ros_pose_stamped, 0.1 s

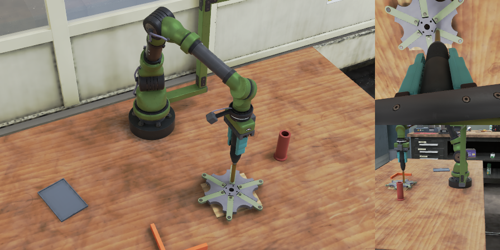R 391 109 196, 0 0 -100, -100 0 0, 36. Camera 1294 -541 1290, -65 35 -68, 45 89 3
pose: {position: {x: 0.3908, y: 0.1093, z: 0.1957}, orientation: {x: -0.706, y: 0.709, z: -0.002, w: 0.000}}
gripper: {position: 0.0357}

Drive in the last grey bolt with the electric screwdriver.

pose: {position: {x: 0.3900, y: 0.1087, z: 0.1928}, orientation: {x: -0.706, y: 0.708, z: -0.002, w: 0.000}}
gripper: {position: 0.0251}
